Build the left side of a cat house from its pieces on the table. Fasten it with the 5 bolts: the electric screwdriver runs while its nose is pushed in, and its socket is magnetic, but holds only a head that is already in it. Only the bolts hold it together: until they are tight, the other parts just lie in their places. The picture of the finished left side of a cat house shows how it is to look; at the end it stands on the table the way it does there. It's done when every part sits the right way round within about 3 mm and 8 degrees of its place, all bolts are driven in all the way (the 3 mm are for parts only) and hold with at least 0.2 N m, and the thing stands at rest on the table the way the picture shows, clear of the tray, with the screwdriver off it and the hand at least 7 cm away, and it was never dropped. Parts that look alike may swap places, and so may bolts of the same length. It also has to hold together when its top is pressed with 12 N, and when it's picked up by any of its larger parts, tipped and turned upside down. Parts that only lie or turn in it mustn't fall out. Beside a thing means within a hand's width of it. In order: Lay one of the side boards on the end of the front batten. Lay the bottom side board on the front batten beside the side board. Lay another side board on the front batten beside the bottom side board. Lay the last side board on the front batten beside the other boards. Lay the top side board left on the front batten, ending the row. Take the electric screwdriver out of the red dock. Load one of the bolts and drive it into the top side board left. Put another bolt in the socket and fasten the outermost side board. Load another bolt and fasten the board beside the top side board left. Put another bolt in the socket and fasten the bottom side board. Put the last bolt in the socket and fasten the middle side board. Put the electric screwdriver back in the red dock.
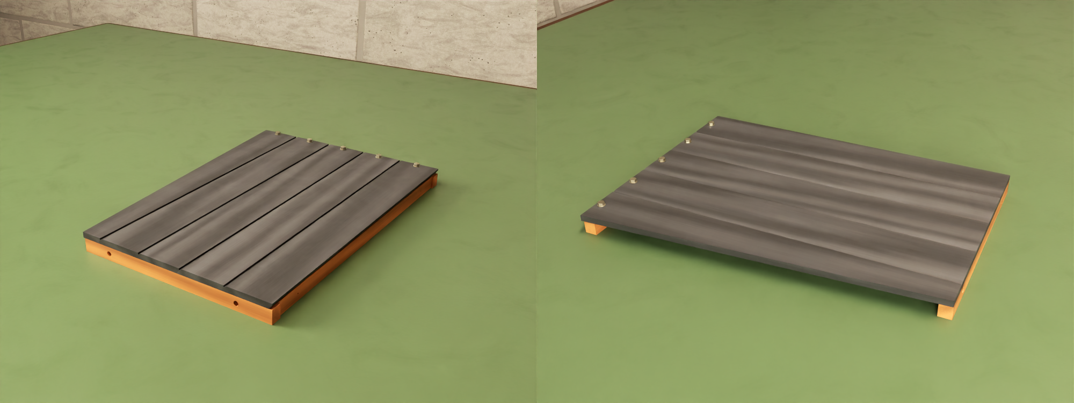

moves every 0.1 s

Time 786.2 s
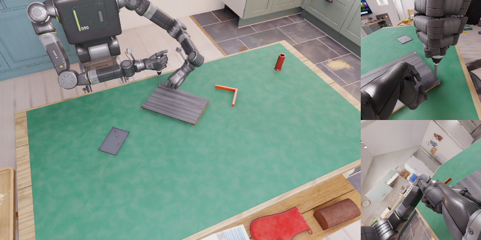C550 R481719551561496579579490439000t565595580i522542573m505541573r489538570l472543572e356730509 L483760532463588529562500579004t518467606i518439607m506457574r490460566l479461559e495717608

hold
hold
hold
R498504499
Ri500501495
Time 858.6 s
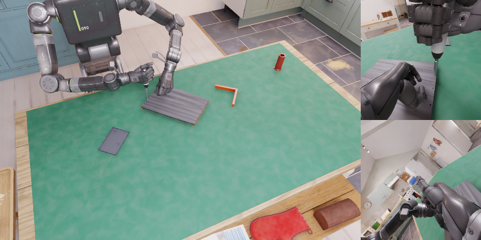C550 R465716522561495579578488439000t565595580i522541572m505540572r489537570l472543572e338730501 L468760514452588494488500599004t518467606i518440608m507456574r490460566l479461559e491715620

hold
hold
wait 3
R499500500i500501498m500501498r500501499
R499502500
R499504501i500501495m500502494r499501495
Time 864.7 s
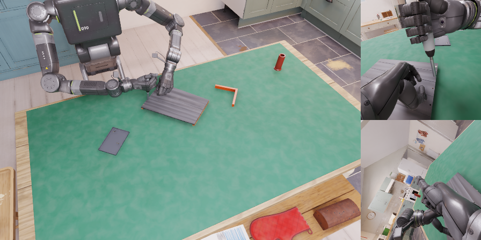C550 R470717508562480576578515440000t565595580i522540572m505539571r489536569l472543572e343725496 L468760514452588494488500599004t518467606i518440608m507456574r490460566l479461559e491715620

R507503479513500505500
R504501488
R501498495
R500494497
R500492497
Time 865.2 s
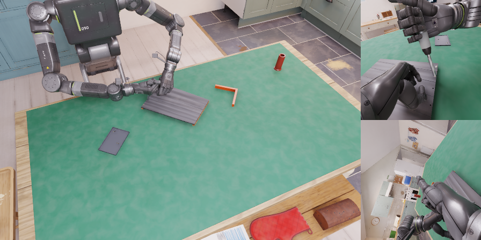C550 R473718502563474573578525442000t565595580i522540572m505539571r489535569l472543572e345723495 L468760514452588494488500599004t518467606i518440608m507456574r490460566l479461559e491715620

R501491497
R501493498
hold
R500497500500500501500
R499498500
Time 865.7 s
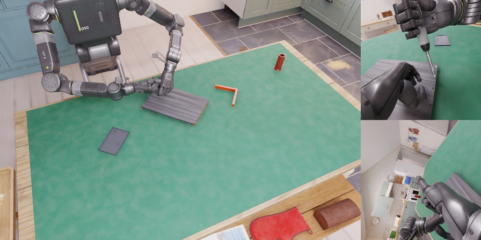C550 R473715501563474573578525442000t565595580i522540572m505539571r489535569l472543572e346722493 L468760514452588494488500599004t518467606i518440608m507456574r490460566l479461559e491715620

hold
hold
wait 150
R498496500500501500500 L499498500
R496489498499502500500 L499496500
R491482495497504500500 L498492497500501499500
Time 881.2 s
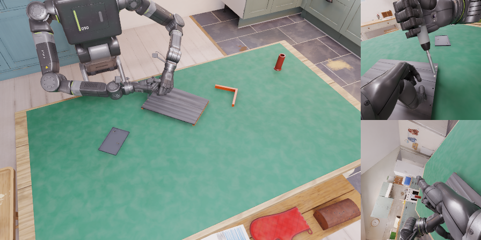C550 R473714501564474572577525441000t565595580i522540572m505539571r489535569l472543572e345721492 L468760514452588494488500599004t518467606i518440608m507456574r490460566l479461559e492715620

R481476487495507500500 L496488492500503498500
R469477479494509500500 L490485485499508497500
R459482471494509500500 L483485475499515495500
R454488468494509500500 L477487466498521493500
R454491468494509499500 L473491458498524491500
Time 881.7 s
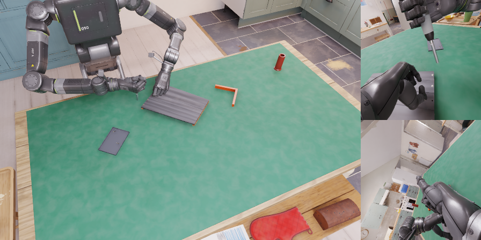C550 R458705490574481565567519429000t565595580i522540572m505539571r489535569l472543572e327714485 L462754504458591501507502600004t518467606i518440608m507456574r490460566l479461559e494718606

R455492468494509499500 L471495455497526490500
R455493467494509500500 L469497452497526490500
R454491466494508500500 L469498453497524491500
R454490468495508500500 L469497453498522492500
R454489469494509499500 L472496459498519493500
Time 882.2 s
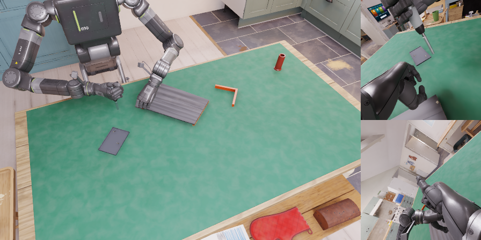C550 R435702473583487554555511417000t565595580i522540572m505539571r489535569l472543572e306711488 L447753482476596512549501587004t518467606i518440608m507456574r490460566l479461559e489722571

R456490469494509499500 L479496470498514495500
R456492468494509500500 L487498483498509496500
R457491468494509500500e472497515 L495498493
R457491468494509500500
R456491468495509499500
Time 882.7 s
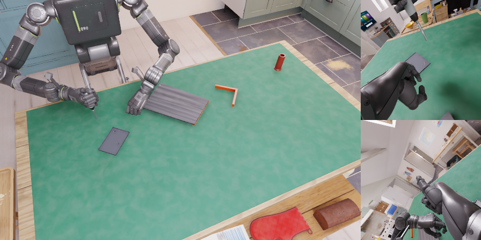C550 R413698455591491541541502409000t565595580i522540572m505539571r489535569l472543572e290710496 L441753473484598513561500579004t518467606i518440608m507456574r490460566l479461559e485720559

R456491468495508499500 L500499501
R456491467494509500500
R457492467494509500500
R458492469494509500500
R464492474495507500500
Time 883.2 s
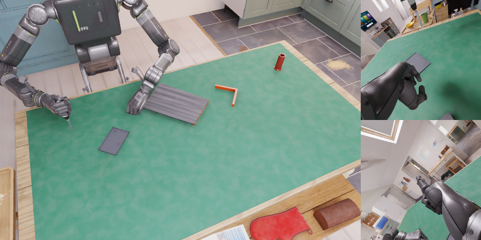C550 R391695438596493527526493404000t565595580i522540571m505539571r489535569l472543572e283711504 L441753473483598513561500579004t518467606i518440608m507456574r490460566l479461559e485720559

R473492482496505500500
R483495490498503500500
R493497496499502500500
R499498500
hold
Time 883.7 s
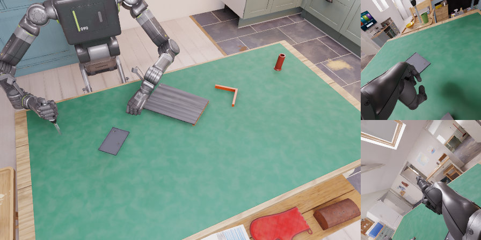C550 R382693432597494522521489403000t565595580i522540571m505539571r489535568l472543572e281711506 L441753473483598513561500579004t518467606i518440608m507456574r490460566l479461559e485720559

hold
hold
B501500499
B508501491
B521503476
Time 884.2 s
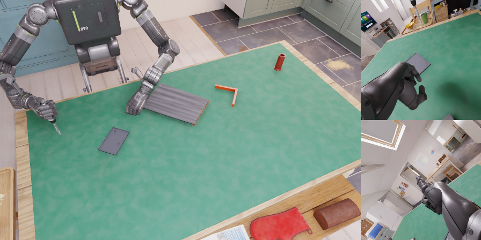C550 R381693431598494520519489402000t565595580i522540571m505539571r489535568l472543572e281712506 L440752471484598513562500578004t518467606i518440608m507456574r490460566l479461559e485720557

B536505460
B548505448
B554505443
B553505443
B545505450
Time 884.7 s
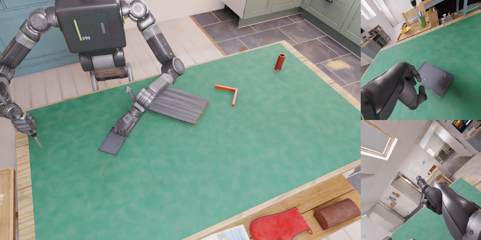C550 R366694409600494501501490401000t565595580i522540571m505539571r489535568l472543572e281712503 L431753438486598517576500565004t518467606i518440608m507456574r490460566l479461559e490720518

B533504463
B518502479
R500497505 L500497504 B493499508
hold
hold
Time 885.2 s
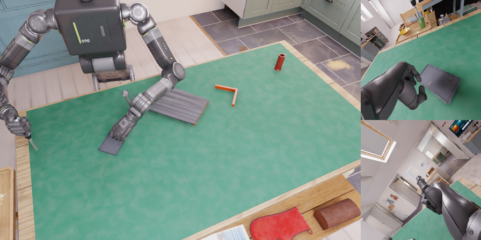C550 R363692410600494499499489401000t565595580i522540571m505539571r489535568l472543572e281712503 L429752436487598516577500563004t518467606i518440608m507456574r490460566l479461559e491720509

hold
hold
hold
hold
hold
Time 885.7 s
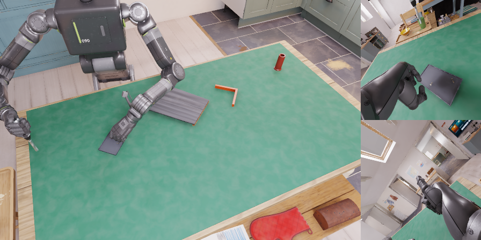C550 R363693407600494499498490401000t565595580i522540571m505539571r489535568l472543572e281712502 L429753434487598517577500563004t518467606i518440608m507456574r490460566l479461559e491720508

hold
hold
hold
hold
hold
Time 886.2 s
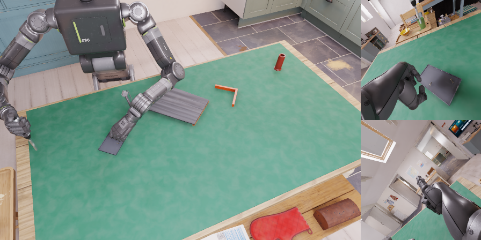C550 R363693408600494499498490401000t565595580i522540571m505539571r489535568l472543572e281712503 L429753434487598517577500563004t518467606i518440608m507456574r490460566l479461559e491720508

hold
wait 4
R501498501 B495499506
B487498515
R501498502 L500498502 B479496524
R500497504 L500498503 B475495527
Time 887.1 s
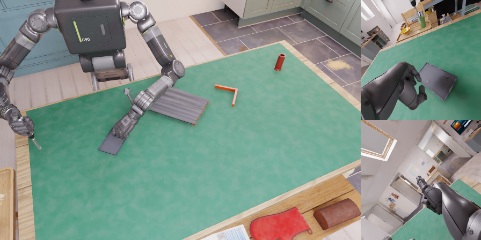C550 R367694410600494503502490401000t565595580i522540571m505539571r489535568l472543572e281712503 L431753439486598516575500566004t518467606i518440608m507456574r490460566l479461559e491720516

R500498502 L501499501 B473495529
R501500499 B472495529
L502500499 B472495530
L501500501 B507501492
hold
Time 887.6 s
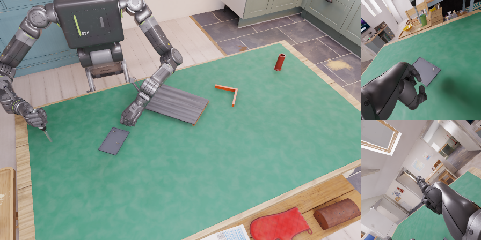C550 R373692422599493511510488401000t565595580i522540571m505539571r489535568l472543572e282712503 L436752456485598514569500572004t518467606i518440608m507456574r490460566l479461559e489720535

hold
R508507487
R497493511499500500500
hold
R498496506
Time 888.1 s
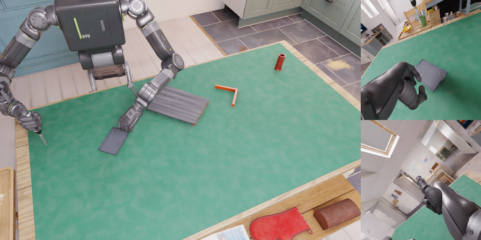C550 R371693417600494507507489401000t565595580i522540571m505539571r489535568l472543572e281712504 L434752449486598515572500570004t518467606i518440608m507456574r490460566l479461559e490720528

hold
hold
hold
hold
hold
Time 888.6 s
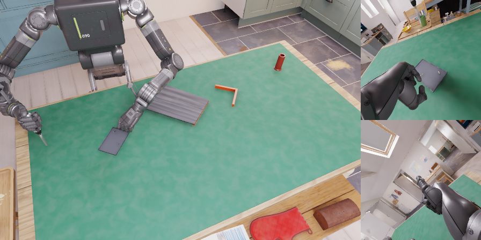C550 R371694416600494507507490401000t565595580i522540571m505539571r489535568l472543572e282712503 L434753448485598515572500570004t518467606i518440608m507456574r490460566l479461559e490720527

L500498502
hold
B501500500
B508501491
B521503475
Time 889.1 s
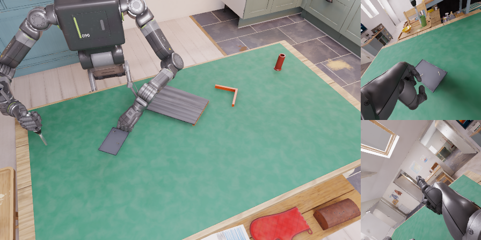C550 R370693416600494507506490401000t565595580i522540571m505539571r489535568l472543572e282712503 L434753447486598515572500569004t518467606i518440608m507456574r490460566l479461559e490720526

B533504461
B536504459
B528504469
B497500503
hold
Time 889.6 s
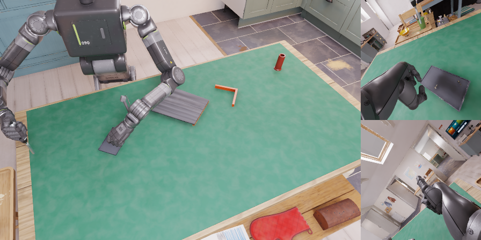C550 R361695402600494496496491400000t565595580i522540571m505539571r489535568l472543572e281712503 L428754428487597518579499562004t518467606i518440608m507456574r490460566l479461559e491720504

hold
hold
hold
hold
hold
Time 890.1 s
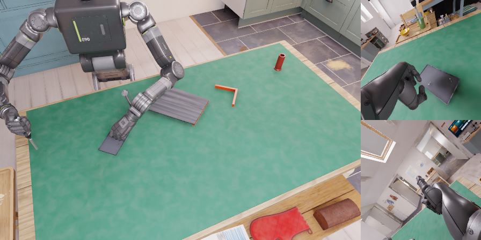C550 R363694408600494499498490400000t565595580i522540571m505539571r489535568l472543572e281712503 L429753434487598517577500563004t518467606i518440608m507456574r490460566l479461559e490720509

hold
hold
hold
hold
hold
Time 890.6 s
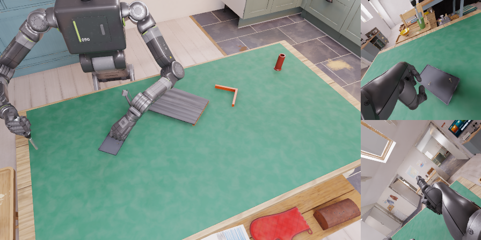C550 R363693409600494499498490401000t565595580i522540571m505539571r489535568l472543572e281712503 L429753435487598516577500563004t518467606i518440608m507456574r490460566l479461559e490720509

hold
hold
hold
hold
hold
hold
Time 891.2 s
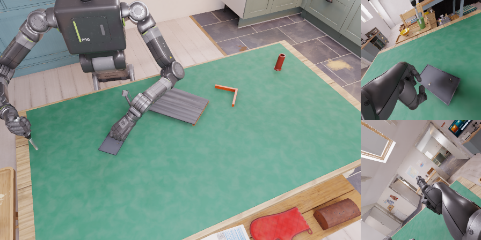C550 R363694408600494499498490401000t565595580i522540571m505539571r489535568l472543572e281712503 L429753435487598517577500563004t518467606i518440608m507456574r490460566l479461559e490720509

B498500503
R501498502 B489498512
R501497503 L500498503 B483497520
B481496522
B483497520
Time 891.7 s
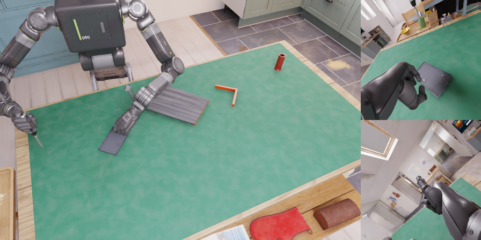C550 R368693414600494504503489401000t565595580i522540571m505539571r489535568l472543572e281712504 L432752444486598515574500567004t518467606i518440608m507456574r490460566l479461559e491720519

B486498517
B491499513
B495499506
R501499500
hold
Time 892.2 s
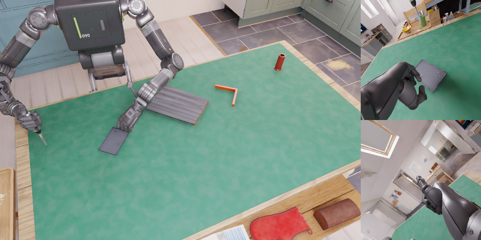C550 R371693416600494507506490401000t565595580i522540571m505539571r489535568l472543572e281712504 L434753448485598515572500569004t518467606i518440608m507456574r490460566l479461559e490720527

hold
L501499501
B499500500
L501499502
R500498504 L500499503
R500497505 L500498504 B501500500
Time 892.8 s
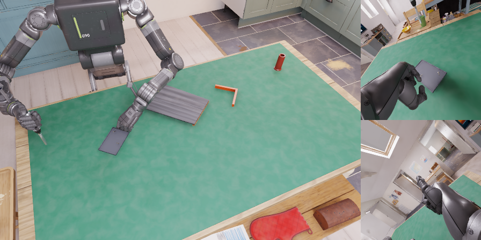C550 R370693417600494507506490401000t565595580i522540571m505539571r489535568l472543572e281712504 L434753448485598515572500569004t518467606i518440608m507456574r490460566l479461559e490720527

R500497504499500500500 B502500500
R501497501 L501498501
R502499498 L502499499 B502500500
R503499497 L502500498
R503500497 L502501498 B500500500
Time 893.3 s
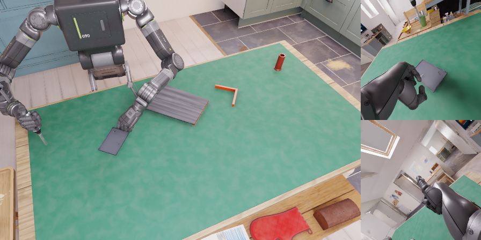C550 R371693416600493507506489401000t565595580i522540571m505539571r489535568l472543572e282712503 L434753447485598515572500569004t518467606i518440608m507456574r490460566l479461559e490720526

R504502497500500501500 L502502497 B498500499
R502501498500500502500 L502501499500500500500 B497500499
R500499500 L500498501 B497500498
R498495503 L498496503499500501500 B499500500
R500496506500500500500 L499498505499500500500 B495500509
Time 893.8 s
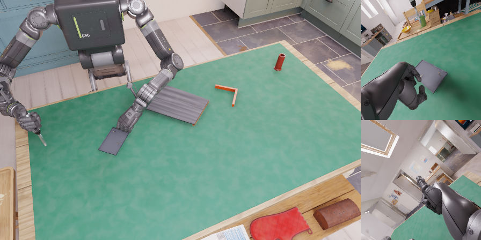C550 R370694416600495507506489401000t565595580i522540571m505539571r489535568l472543572e282712504 L433753447485598515572500569004t518467606i518440608m507456574r490460566l479461559e489720526

R501498504 L502501504 B500500500
L502500503501500499500
L500498500
R501501498500499500500 L501501498501500500500
R501498502
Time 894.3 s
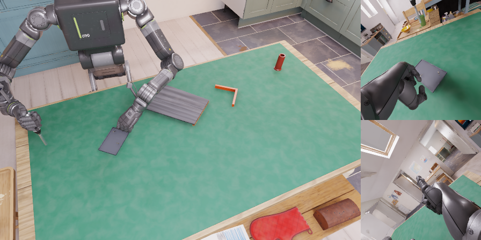C550 R371694416600494507506490401000t565595580i522540571m505539571r489535568l472543572e282712504 L434753448486598516572499569004t518467606i518440608m507456574r490460566l479461559e490720527

R501497503
hold
hold
hold
hold
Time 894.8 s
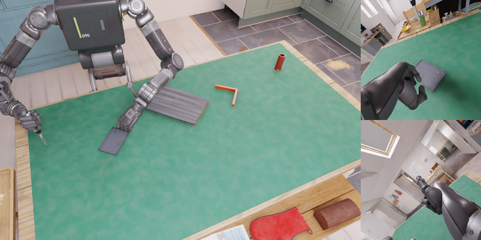C550 R371694416600493507507489401000t565595580i522540571m505539571r489535568l472543572e282712504 L434753448486598516572499569004t518467606i518440608m507456574r490460566l479461559e490720527

hold
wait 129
L500499500500499500500
R500498503 L499498497500495500500
R499497503500500501500 L497498493500490500500
R498497504500501502500 L495499489500482500500
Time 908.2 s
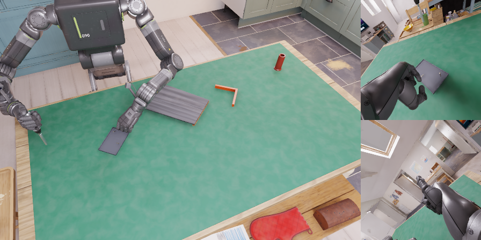C550 R370693417600494507507489401000t565595580i522540571m505539571r489535568l472543572e282712504 L433753446485598515568499574004t518467606i518440608m507456574r490460566l479461559e489720527

R498497504 L493499486499476500500
L493500485499473500500
L493501485500472500500
L493504486500471500500
L493506488500471500500
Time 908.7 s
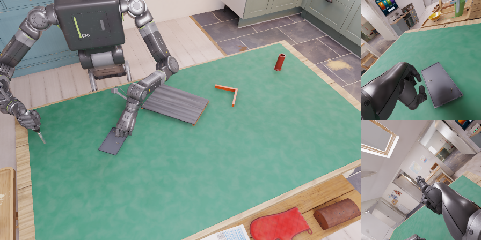C550 R370693417600495506506490401000t565595580i522540571m505539571r489535568l472543572e280711505 L430754438480598507528499596004t518467606i518440608m507456574r490460566l479461559e482725527

L493511490500471500500
L495515491500473500500
L497517495499479500500
L499516498499486499500
L500515500500493499500
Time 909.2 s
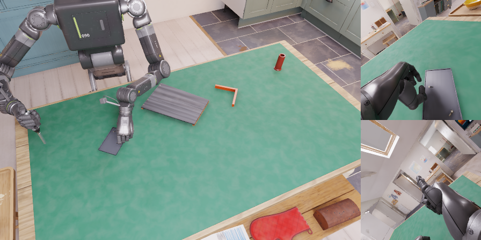C550 R370693417600495507506490401000t565595580i522540571m505539571r489535568l472543572e280711505 L428761433478598498488499599004t518467606i518440608m507456574r490460566l479461559e472731528

L500513500
L501509501
L501505501
L501502501
hold
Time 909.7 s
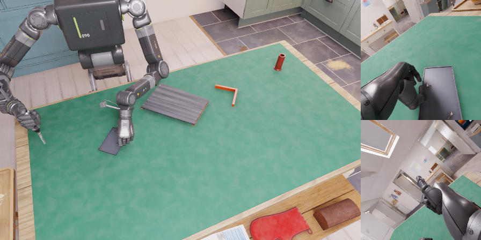C550 R370693417600495507506490401000t565595580i522540571m505539571r489535568l472543572e280711505 L428766433479598498486499599004t518467606i518440608m507456574r490460566l479461559e470732529

hold
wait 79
L500499501499499500500
L501499503499497500500
L501498504499495500500
L501498505499494500500
